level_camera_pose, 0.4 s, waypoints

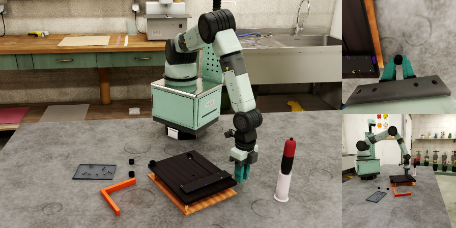R 251 678 985, -1 100 0, 76 0 65, 21. Camera 712, 0 40 92, 100 0 0
R563670496499600500576500565021

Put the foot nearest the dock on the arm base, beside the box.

R560650493500600501575500566000
